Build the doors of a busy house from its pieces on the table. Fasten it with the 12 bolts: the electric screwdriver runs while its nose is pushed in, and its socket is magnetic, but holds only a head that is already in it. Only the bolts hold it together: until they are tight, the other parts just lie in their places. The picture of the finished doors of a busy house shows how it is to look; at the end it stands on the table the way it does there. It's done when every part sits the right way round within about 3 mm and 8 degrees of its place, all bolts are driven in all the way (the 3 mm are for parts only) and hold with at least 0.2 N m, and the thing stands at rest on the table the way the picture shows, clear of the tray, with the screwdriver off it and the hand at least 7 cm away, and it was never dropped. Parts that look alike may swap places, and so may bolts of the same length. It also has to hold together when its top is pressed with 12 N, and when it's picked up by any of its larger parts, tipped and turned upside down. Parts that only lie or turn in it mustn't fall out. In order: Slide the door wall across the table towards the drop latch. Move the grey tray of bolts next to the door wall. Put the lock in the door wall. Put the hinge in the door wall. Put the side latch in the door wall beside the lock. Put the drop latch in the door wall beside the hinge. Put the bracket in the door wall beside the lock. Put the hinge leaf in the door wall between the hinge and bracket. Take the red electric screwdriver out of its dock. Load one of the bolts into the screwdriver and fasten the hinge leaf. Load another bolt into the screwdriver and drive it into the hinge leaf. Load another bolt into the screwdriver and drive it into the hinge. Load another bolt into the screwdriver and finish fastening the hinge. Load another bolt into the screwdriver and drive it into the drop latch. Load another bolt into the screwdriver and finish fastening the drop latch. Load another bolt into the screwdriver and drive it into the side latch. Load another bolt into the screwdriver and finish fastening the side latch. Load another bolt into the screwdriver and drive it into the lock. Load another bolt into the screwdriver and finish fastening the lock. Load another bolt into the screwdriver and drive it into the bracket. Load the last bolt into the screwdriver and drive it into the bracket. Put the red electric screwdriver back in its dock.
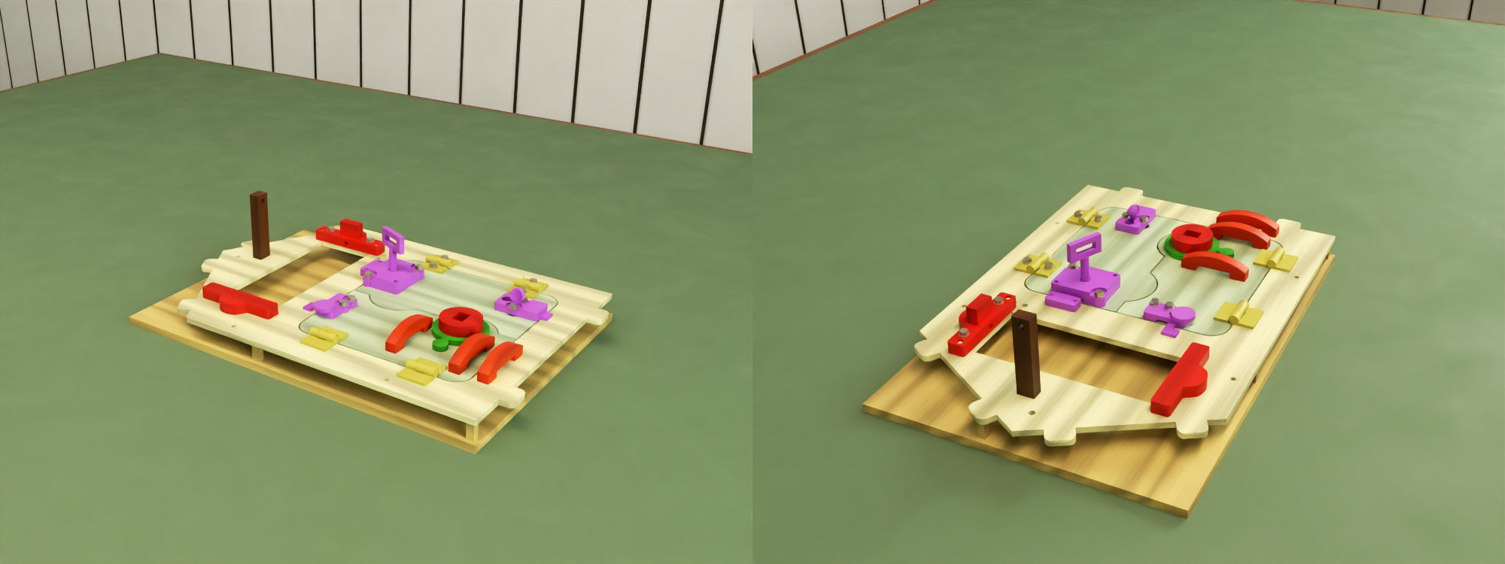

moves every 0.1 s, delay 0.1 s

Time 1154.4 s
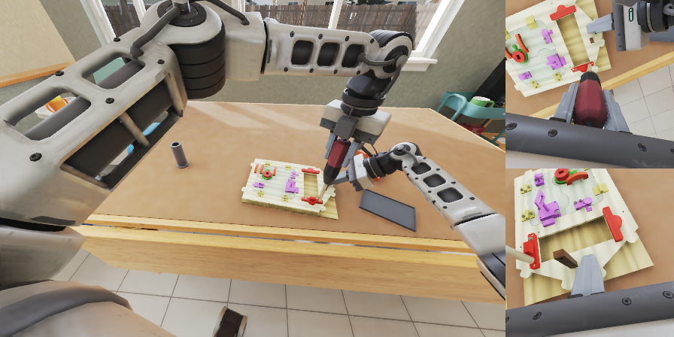C542 R563607350433570524533500594000e594565265 L551567330502600501572500430034e480509313 E520542

hold
hold
hold
hold
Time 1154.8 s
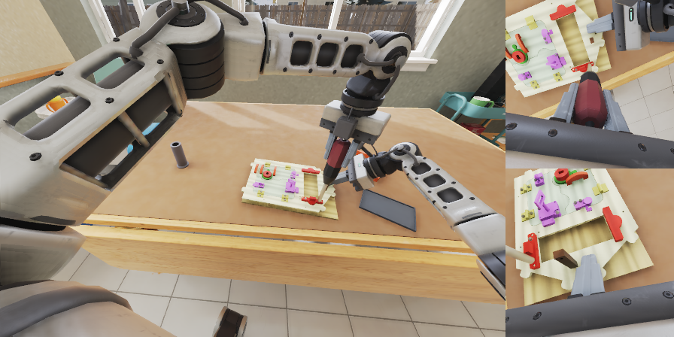C542 R563607350433570524533500594000e594565265 L551567330502600501572499430034e480509313 E520542

L500507500
hold
hold
L500507500
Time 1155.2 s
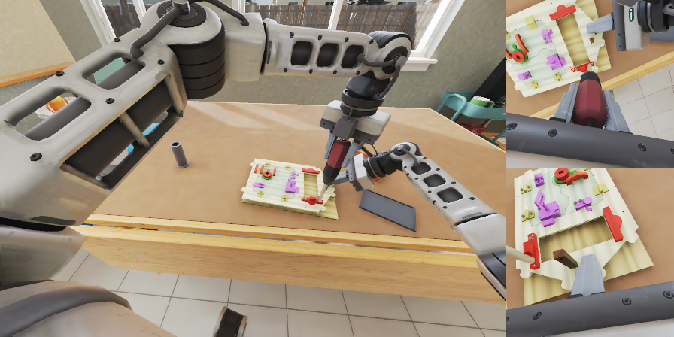C542 R563607350433570524533500594000e594565265 L551567330502600501572500430034e480509313 E520542

hold
hold
hold
hold
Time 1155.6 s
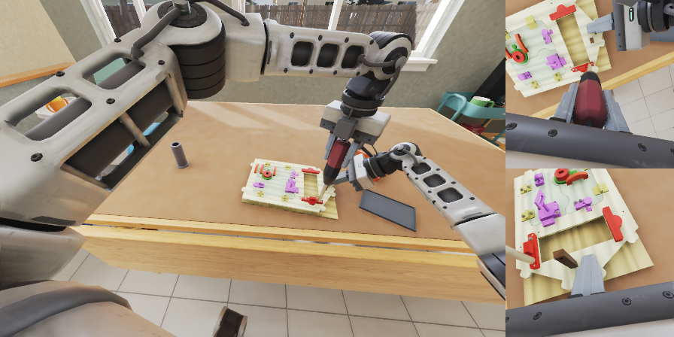C542 R563607350433570524533500594000e594565265 L551567330502600501572500430034e480509313 E520542

hold
hold
hold
hold
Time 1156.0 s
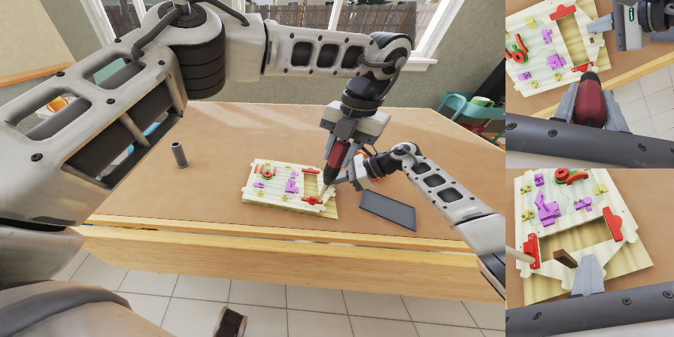C542 R563607350433570524533500594000e594565265 L551567330502600501572500430034e480509313 E520542

hold
hold
hold
hold
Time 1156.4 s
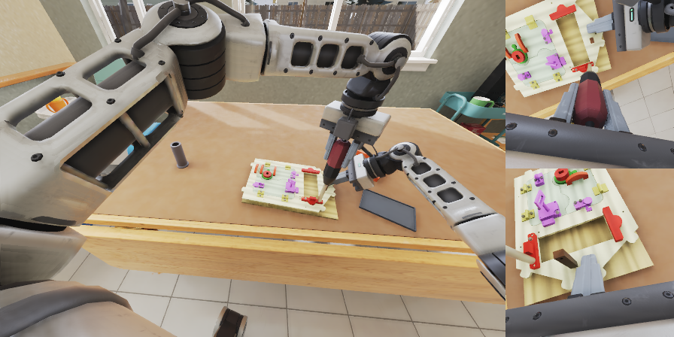C542 R563607350433570524533500594000e594565265 L551567330502600501572500430034e480509313 E520542

hold
hold
hold
hold
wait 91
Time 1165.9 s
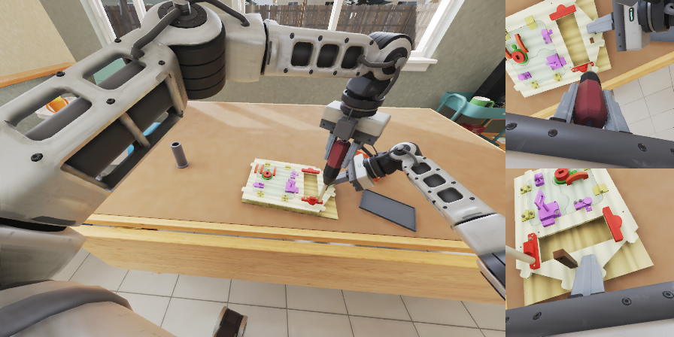C542 R563607350433570524533500594000e594565265 L551567330502600501572500430034e480509313 E520542

hold
hold
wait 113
L500503500
L500499500
